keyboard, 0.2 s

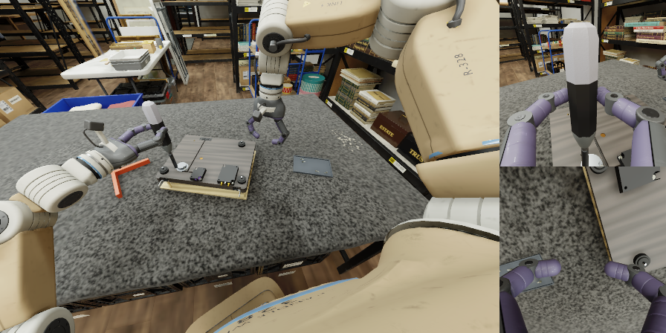R 52 333 439, -2 100 -1, -86 -1 51, 44, tips 0 -31 130, 0 30 131. L -258 261 398, 43 4 90, 90 -1 -43, 25, tips 0 21 145, 0 -20 146. Base. Head -29 46. Camera 1244, 0 72 70, 100 0 0

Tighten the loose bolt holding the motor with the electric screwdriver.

R> x1 L> f3 s1 x15
